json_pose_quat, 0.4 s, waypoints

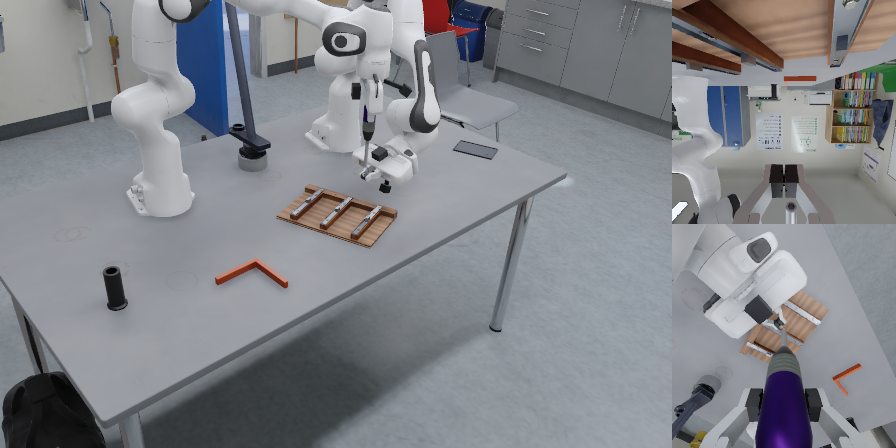R 483 56 339, 0 0 -100, 79 -61 0, 35. L 476 68 139, 0 -96 -27, 100 0 0, 2. Camera 1582 -1088 986, -61 58 -54, 67 74 4
{"right": {"position": [0.483, 0.056, 0.339], "rotation": [0.001, -0.897, -0.441, -0.002], "gripper": 0.035}, "left": {"position": [0.476, 0.068, 0.139], "rotation": [0.426, 0.565, 0.562, -0.428], "gripper": 0.002}}

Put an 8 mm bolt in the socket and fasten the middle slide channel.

{"right": {"position": [0.478, 0.057, 0.326], "rotation": [0.001, -0.899, -0.437, -0.003], "gripper": 0.000}, "left": {"position": [0.476, 0.068, 0.140], "gripper": 0.000}}
